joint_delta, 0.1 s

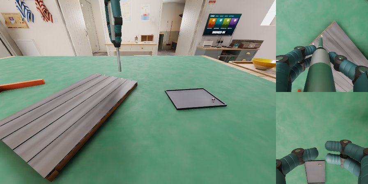R joints 85 110 -57 119 106 -84 -153, 403 -405 162, 0 0 -100, -99 -11 0, 10, tips 0 -14 130, 12 13 131, -12 13 131. L joints 114 47 -70 89 -85 95 -93, 532 64 164, -1 0 -100, -94 -34 1, 19, tips 0 18 145, 12 -18 146, -12 -19 146. Torso joints 393. Base. Camera 186 -1 178, 84 -1 -54, -1 -100 0

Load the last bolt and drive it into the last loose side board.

R500501500500500500500501t500499500i500499500m500500500 L485505496515490488506485t500472486i500523490m500523490 B500500500
